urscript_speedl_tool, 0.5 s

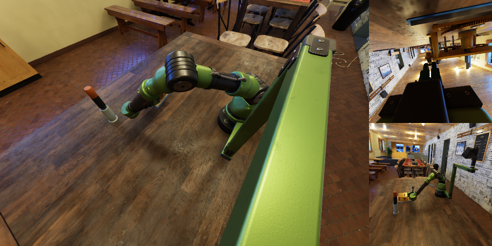R -128 449 516, 44 23 87, -89 2 45, 8. Camera 534, 0 83 55, 100 0 0

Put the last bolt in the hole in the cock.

speedl(in_tool([0.006, 0.000, 0.001, 0.00, 0.00, 0.00]), a=5)
rq_move(255)
